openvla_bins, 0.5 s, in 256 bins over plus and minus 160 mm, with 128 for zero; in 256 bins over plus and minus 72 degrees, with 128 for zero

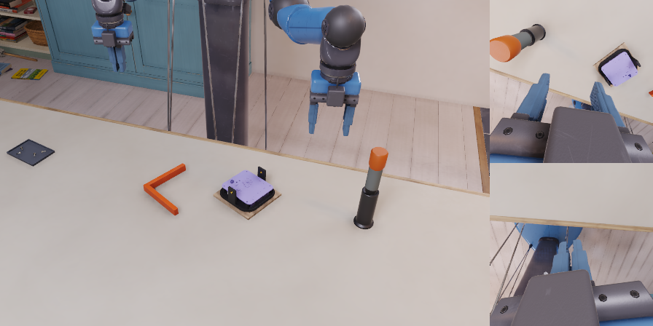R -348 -269 1266, 0 78 63, -100 -3 4, 8. L 180 -77 979, 0 78 63, -100 -7 7, 61. Base. Camera 807, 0 -78 -62

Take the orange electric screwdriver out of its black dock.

128 128 128 128 128 128 24 202 146 111 129 97 103 166 128 128 128
